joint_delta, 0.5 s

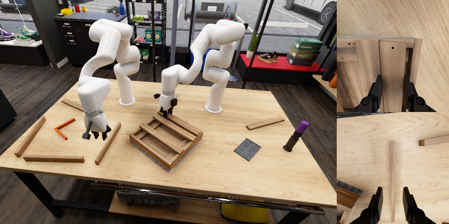R joints 45 14 -45 121 13 50 -2, 548 -313 135, 1 0 -100, -8 -100 0, 36. L joints 27 -4 25 139 3 44 -74, 307 10 123, -1 0 -100, -83 56 1, 37. Camera 1147 87 807, -78 -7 -63, -11 99 3

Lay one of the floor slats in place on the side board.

L499511501501491487506463
